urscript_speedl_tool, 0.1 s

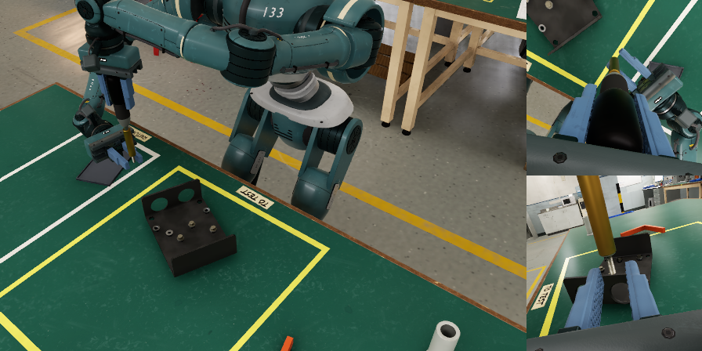R -315 750 925, 67 -1 -74, -74 0 -67, 24. L -307 582 916, 0 100 0, -95 0 32, 36. Base. Camera 867, -1 65 76, 100 1 0

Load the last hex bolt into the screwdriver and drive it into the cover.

speedl(in_tool([0.006, -0.006, -0.008, 0.00, -0.16, 0.02]), a=5) # right
rq_move(200) # right
speedl(in_tool([0.047, -0.064, -0.046, 0.00, 0.00, 0.00]), a=5) # left
rq_move(255) # left
set_base([0.000, 0.000, 0.00])
